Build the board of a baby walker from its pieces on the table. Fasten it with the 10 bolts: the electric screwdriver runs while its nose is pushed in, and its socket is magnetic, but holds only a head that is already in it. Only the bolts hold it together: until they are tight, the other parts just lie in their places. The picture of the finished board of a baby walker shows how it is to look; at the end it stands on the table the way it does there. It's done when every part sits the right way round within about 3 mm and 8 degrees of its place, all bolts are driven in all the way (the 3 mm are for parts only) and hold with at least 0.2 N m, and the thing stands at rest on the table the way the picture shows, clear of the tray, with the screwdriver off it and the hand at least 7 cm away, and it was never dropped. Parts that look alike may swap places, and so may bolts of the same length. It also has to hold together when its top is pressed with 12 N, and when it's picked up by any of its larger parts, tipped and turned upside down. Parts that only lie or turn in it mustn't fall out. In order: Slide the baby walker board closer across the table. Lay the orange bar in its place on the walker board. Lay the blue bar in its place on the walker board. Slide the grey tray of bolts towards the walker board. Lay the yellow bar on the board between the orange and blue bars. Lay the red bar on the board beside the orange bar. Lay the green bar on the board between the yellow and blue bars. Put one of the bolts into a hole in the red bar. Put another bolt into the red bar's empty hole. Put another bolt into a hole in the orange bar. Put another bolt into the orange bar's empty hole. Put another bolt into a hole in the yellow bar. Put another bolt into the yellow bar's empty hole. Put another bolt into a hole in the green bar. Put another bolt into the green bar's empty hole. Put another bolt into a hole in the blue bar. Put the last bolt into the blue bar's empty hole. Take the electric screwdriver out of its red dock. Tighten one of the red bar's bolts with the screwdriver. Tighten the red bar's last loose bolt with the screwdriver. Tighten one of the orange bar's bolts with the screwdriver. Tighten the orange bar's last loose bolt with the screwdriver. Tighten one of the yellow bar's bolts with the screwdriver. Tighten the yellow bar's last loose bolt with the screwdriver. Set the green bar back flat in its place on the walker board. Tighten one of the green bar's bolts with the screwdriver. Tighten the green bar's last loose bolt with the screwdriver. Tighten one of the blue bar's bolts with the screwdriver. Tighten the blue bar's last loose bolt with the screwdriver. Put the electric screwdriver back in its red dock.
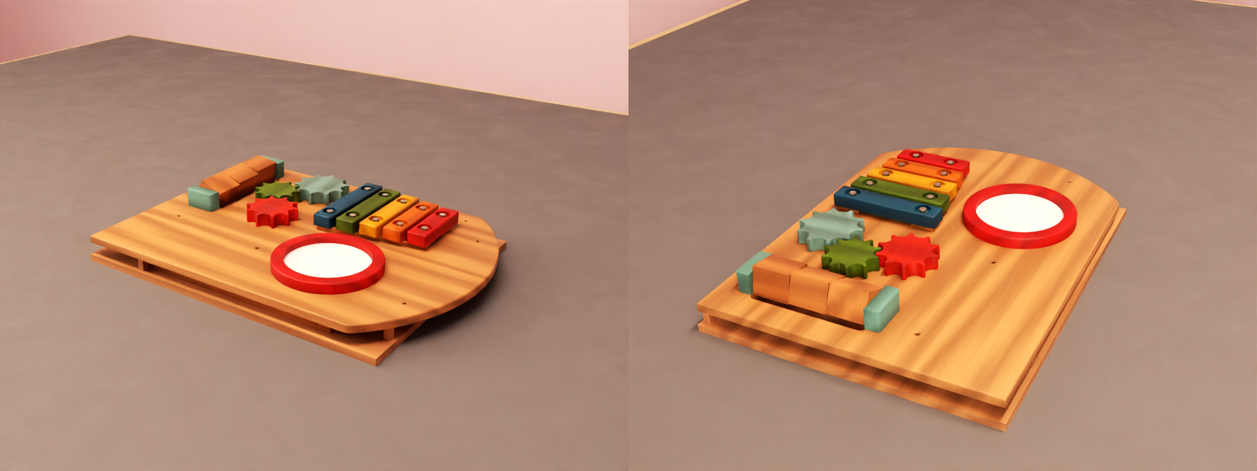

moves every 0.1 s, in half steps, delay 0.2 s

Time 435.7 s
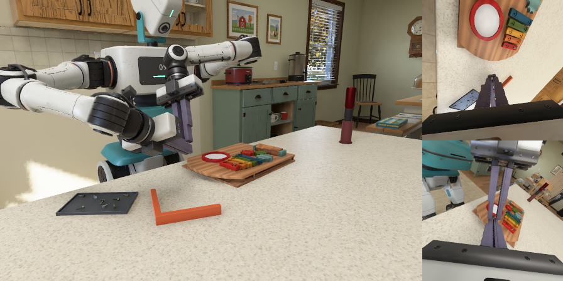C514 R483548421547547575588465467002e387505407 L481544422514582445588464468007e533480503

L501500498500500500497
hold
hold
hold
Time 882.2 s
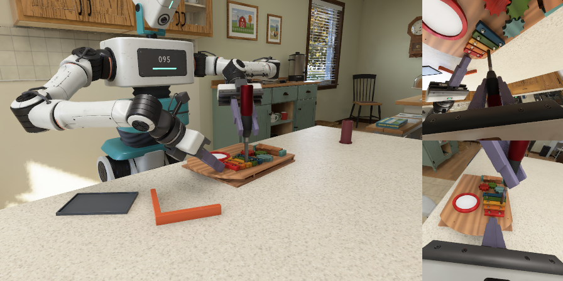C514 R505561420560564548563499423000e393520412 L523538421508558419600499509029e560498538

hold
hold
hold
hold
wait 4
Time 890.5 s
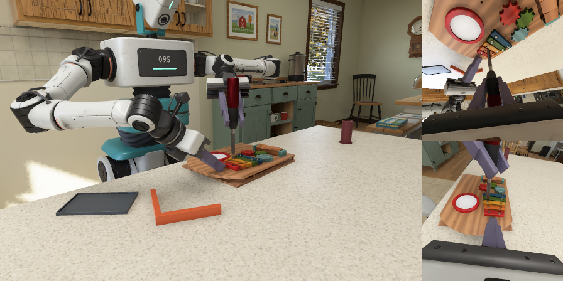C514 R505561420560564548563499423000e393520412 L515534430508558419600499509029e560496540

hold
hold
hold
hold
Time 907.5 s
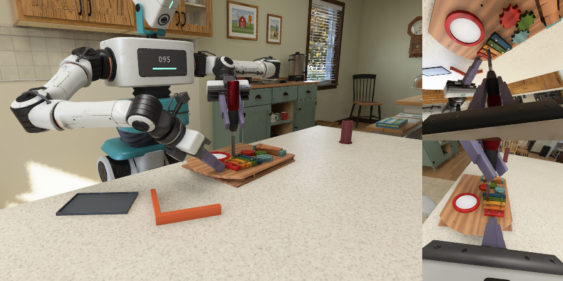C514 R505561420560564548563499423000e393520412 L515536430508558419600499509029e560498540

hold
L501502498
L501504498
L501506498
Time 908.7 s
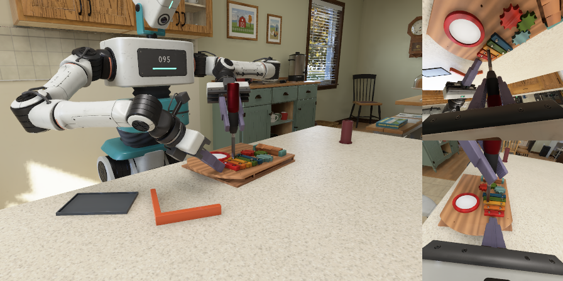C514 R505561420560564548563499423000e393520412 L515537430508559419600499509029e560498540

L501508498
hold
L501508498
hold
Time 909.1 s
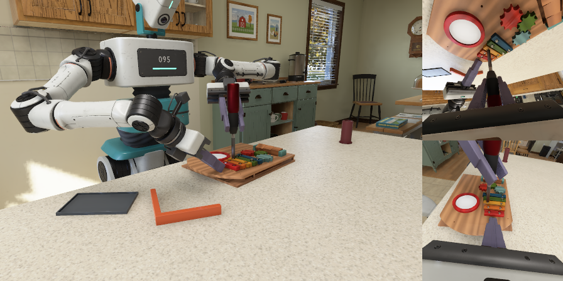C514 R505561420560564548563499423000e393520412 L515537430508559419600499509029e560498540

L501508498
L500508497
L498510499
hold
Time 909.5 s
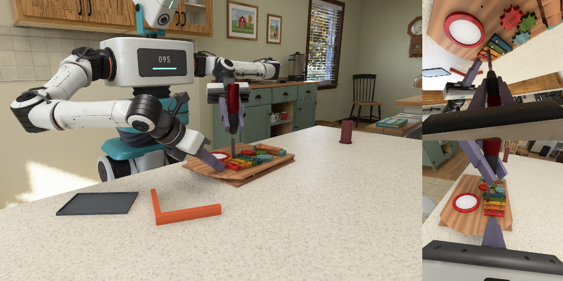C514 R505561420560564548563499423000e393520412 L515537430508559419600499509029e560498540

hold
L501508498
hold
L501508498
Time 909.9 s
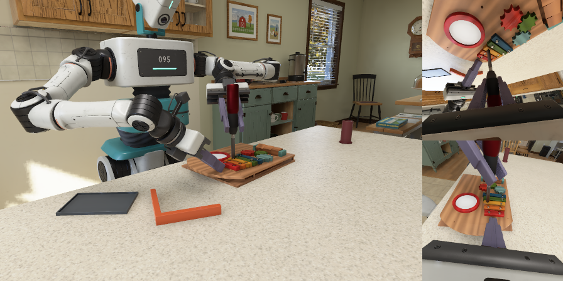C514 R505561420560564548563499423000e393520412 L515538430508558419600498509029e560499540

hold
hold
hold
hold
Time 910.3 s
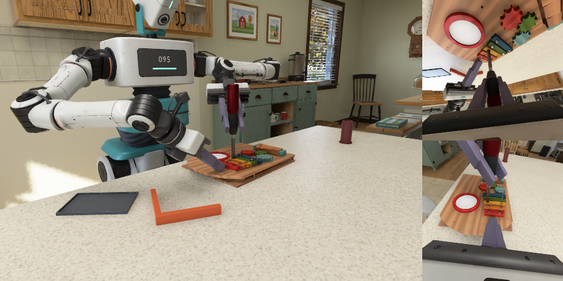C514 R505561420560564548563499423000e393520412 L515538430508559419600498509029e560499540

hold
hold
hold
hold
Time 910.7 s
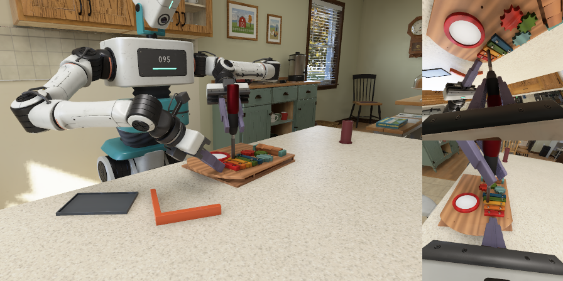C514 R505561420560564548563499423000e393520412 L515538430508559419600499509029e560499540

hold
L501508498
hold
hold
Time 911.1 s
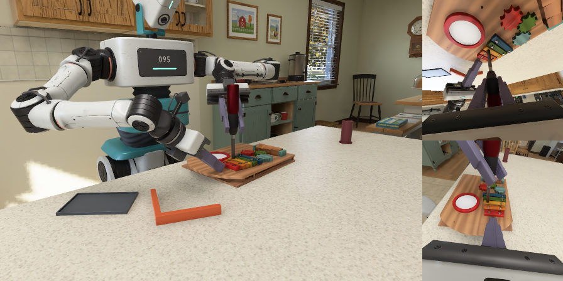C514 R505561420560564548563499423000e393520412 L515538430508559419600499509029e560499540

L501508498
hold
L501508498
hold
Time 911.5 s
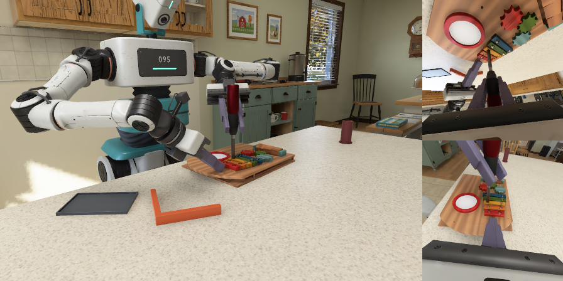C514 R505561420560564548563499423000e393520412 L515538430508558419600499509029e560499540

L501510498
hold
hold
hold
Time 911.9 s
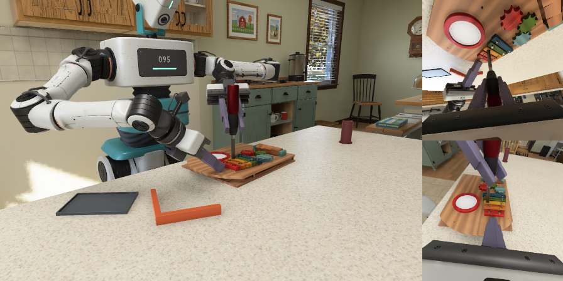C514 R505561420560564548563499423000e393520412 L515538430508558419600499509029e560499540

hold
hold
hold
L501510498
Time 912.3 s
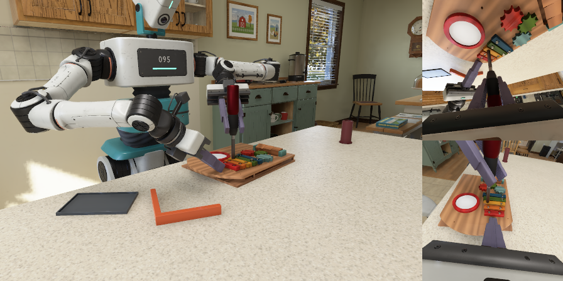C514 R505561420560564548563499423000e393520412 L515538430508558419600499509029e560499540

hold
hold
hold
hold
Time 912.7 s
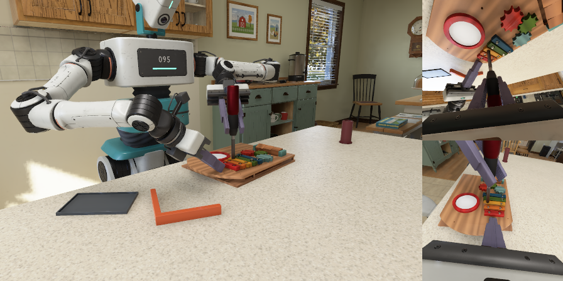C514 R505561420560564548563499423000e393520412 L515539430508558419600499509029e560499540

hold
hold
L503510500
hold
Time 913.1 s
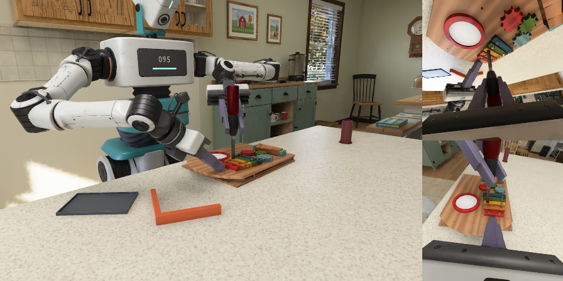C514 R505561420560564548563499423000e393520412 L515539430508558419600499509029e560499540

hold
L501510498
hold
hold
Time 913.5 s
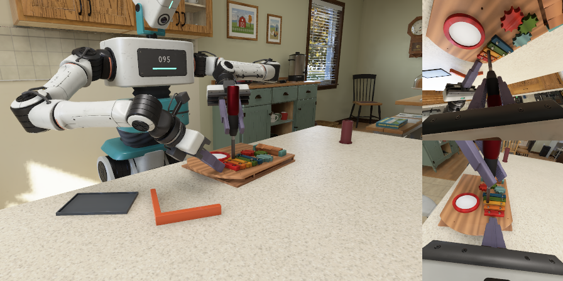C514 R504561420560564548563499423000e393520412 L515539430508558419600499509029e560499540

L503510500
hold
hold
hold
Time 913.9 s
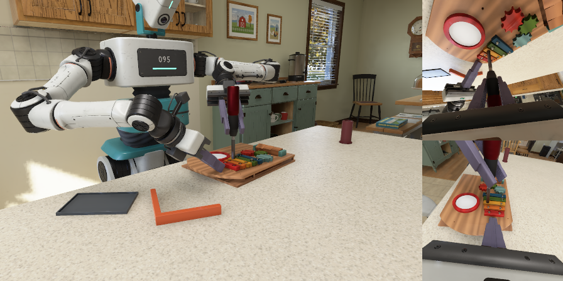C514 R504561420560564548563499423000e393520412 L515539430509558419600499510029e560500540

hold
hold
hold
hold
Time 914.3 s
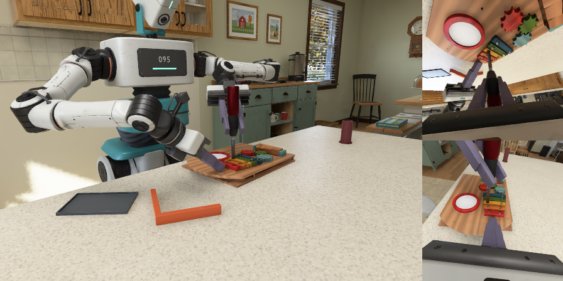C514 R504561420560564548563499423000e393520412 L515539430508558419600499509029e560500540

hold
hold
hold
hold
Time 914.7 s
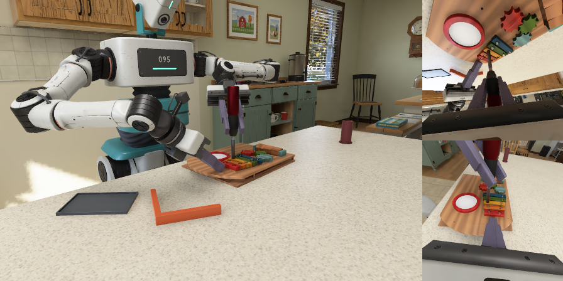C514 R504561420560564548563499423000e393520412 L515539430508558419600499509029e560500540

hold
hold
hold
hold
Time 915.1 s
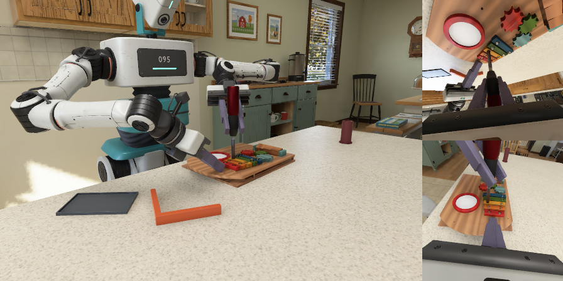C514 R504561420560564548563499423000e393520412 L515539430508558419600499509029e560500540

hold
hold
hold
hold
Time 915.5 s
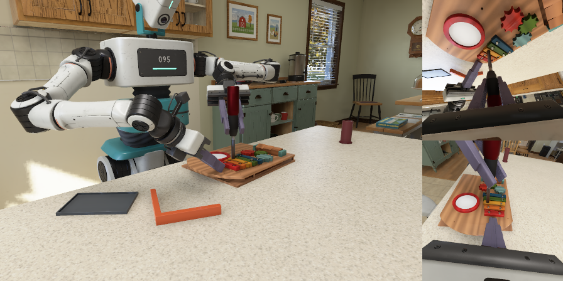C514 R504561420560564548563499423000e393520412 L515539430508558419600499509029e560500540

hold
hold
hold
hold
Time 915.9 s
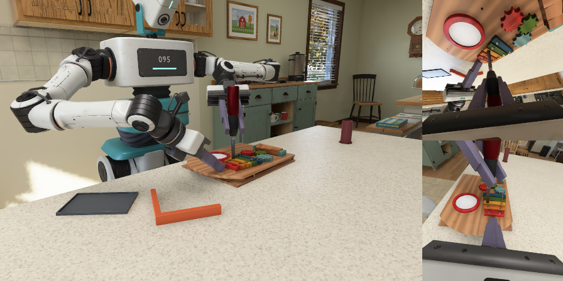C514 R504561420560564548563499423000e393520412 L515539430508558419600499509029e560500540

hold
hold
hold
hold
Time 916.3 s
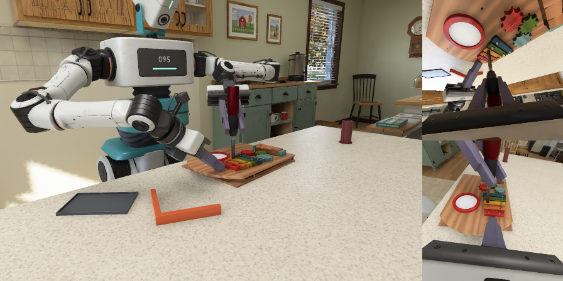C514 R504561420560564548563499423000e393520412 L515539430508558419600499509029e560500540

hold
hold
hold
hold
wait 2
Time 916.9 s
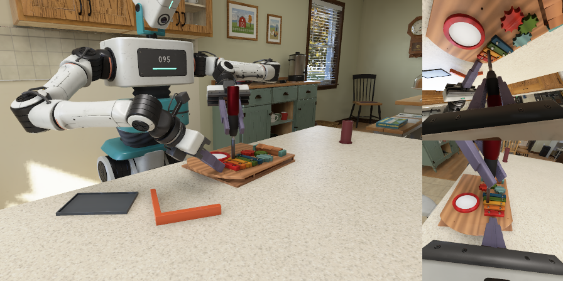C514 R504561420560564548563499423000e393520412 L515539430508558419600499509029e560500540

hold
hold
hold
hold
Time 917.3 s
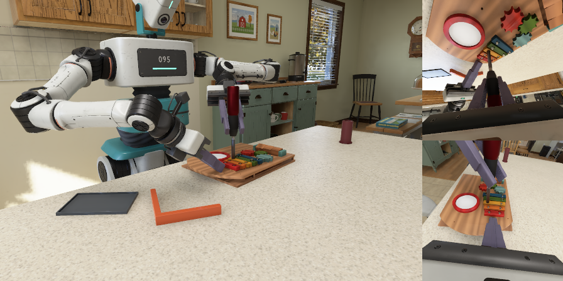C514 R504561420560564548563499423000e393520412 L515539430508558419600499509029e560500540

hold
hold
hold
hold
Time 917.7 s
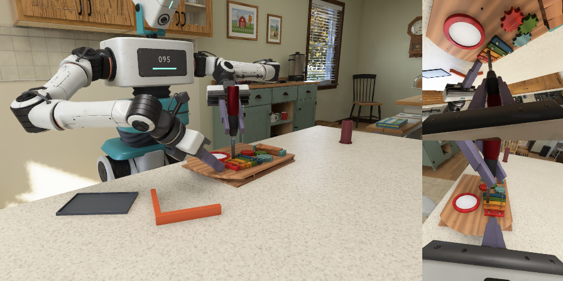C514 R504561420560564548563499423000e393520412 L515539430508558419600499509029e560500540

hold
hold
hold
hold
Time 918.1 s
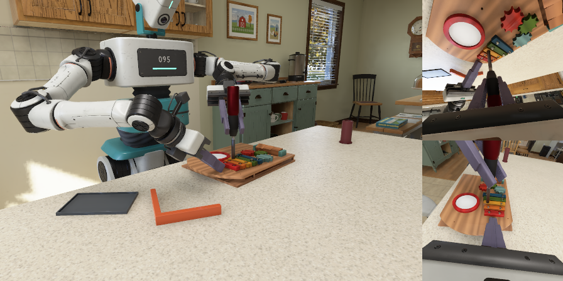C514 R504561420560564548563499423000e393520412 L515539430508558419600499509029e560500540

hold
hold
hold
hold
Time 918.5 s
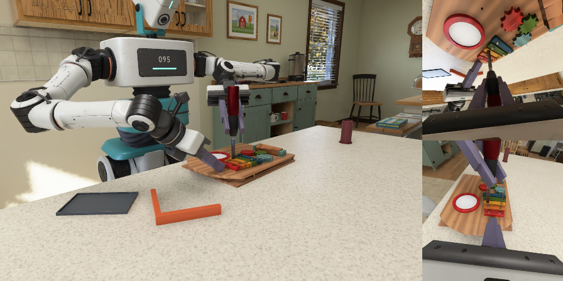C514 R504561420560564548563499423000e393520412 L515539430508558419600499509029e560500540

hold
hold
hold
hold
hold
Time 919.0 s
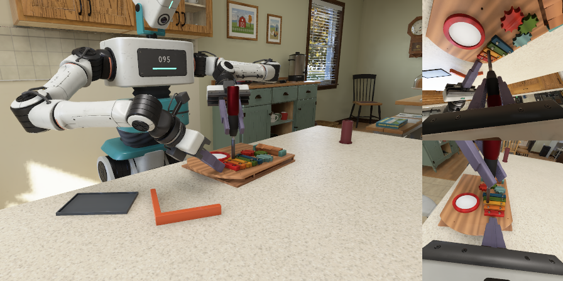C514 R504561420560564548563499423000e393520412 L515539430508558419600499509029e560500540

hold
hold
hold
hold
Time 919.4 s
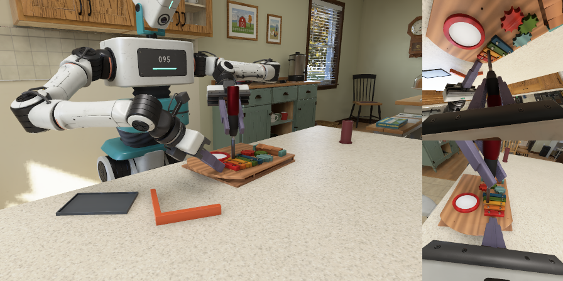C514 R504561420560564548563499423000e393520412 L515539430508558419600499509029e560500540

hold
hold
hold
hold
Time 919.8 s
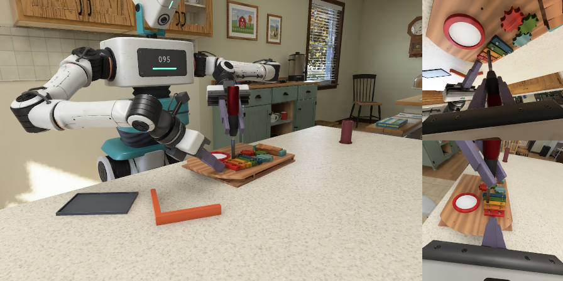C514 R504561420560564548563499423000e393520412 L515539430508558419600499509029e560500540

L503502500
L503492500
L503480500
L505468497
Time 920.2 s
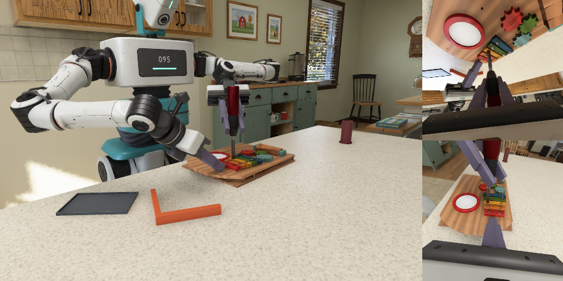C514 R505561420560564548563499423000e393520412 L515538430508558419600499509029e560499540

L522468490
L540486482
L548496478
L547498480
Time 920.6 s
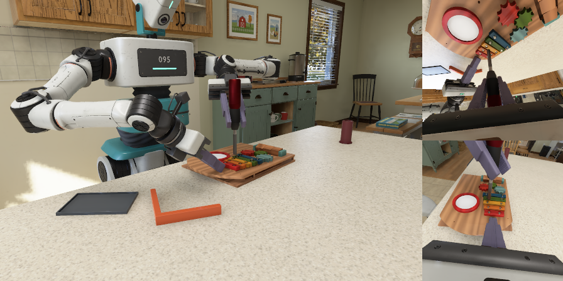C514 R505561420560564548563499423000e393520412 L518533428508559419600499509029e561496541

L536498483
L522498487
L509500492
hold
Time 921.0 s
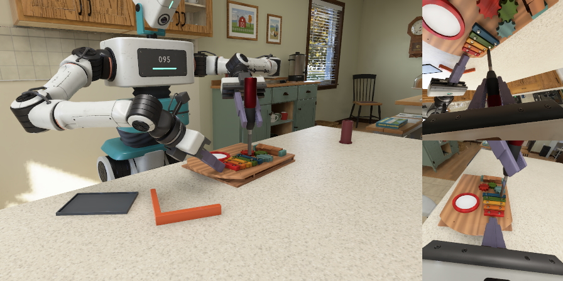C514 R505561420560564548563499423000e393520412 L527533424508559419600499509029e561495543

hold
hold
hold
hold
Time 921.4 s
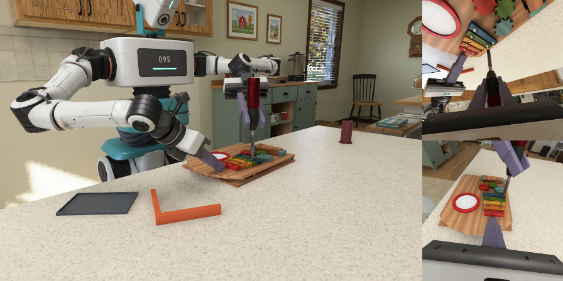C514 R505561420560564548563499423000e393520412 L528533423508558419600499509029e561495543

hold
hold
hold
hold
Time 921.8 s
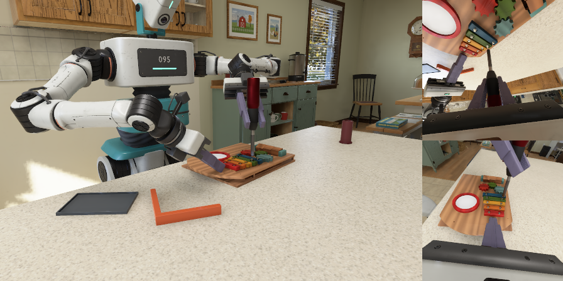C514 R505561420560564548563499423000e393520412 L528534423508558419600499509029e561495543

hold
hold
hold
hold
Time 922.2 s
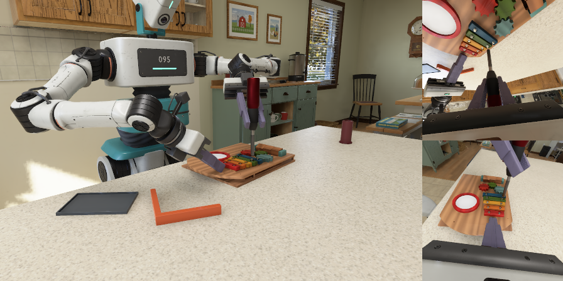C514 R505561420560564548563499423000e393520412 L528534423508558419600499509029e561495543

hold
hold
hold
hold
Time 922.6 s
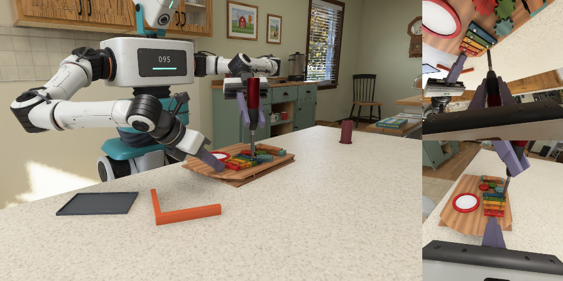C514 R505561420560564548563499423000e393520412 L528534423508558419600499509029e561495543

hold
hold
hold
hold
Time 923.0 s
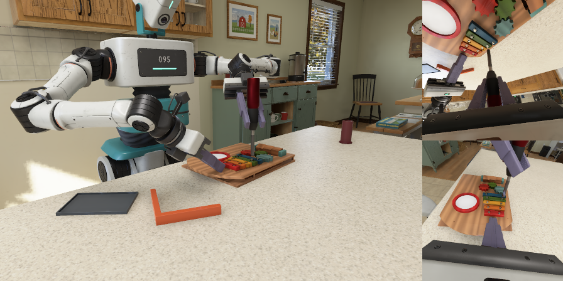C514 R505561420560564548563499423000e393520412 L528534423508558419600499509029e561495543

hold
hold
hold
hold
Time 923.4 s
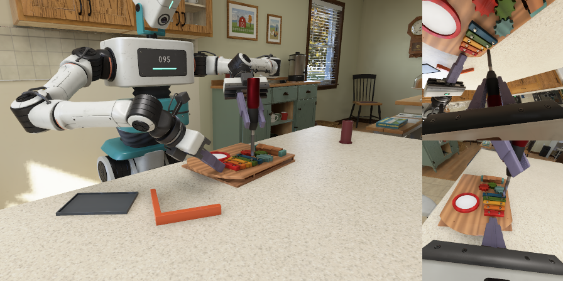C514 R505561420560564548563499423000e393520412 L528534423508558419600499509029e561495543

hold
hold
hold
hold
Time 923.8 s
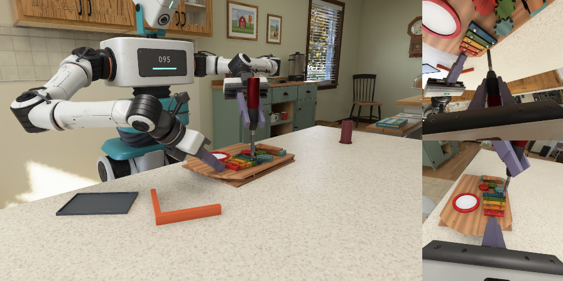C514 R505561420560564548563499423000e393520412 L528534423508558419600499509029e561495543

hold
hold
hold
hold
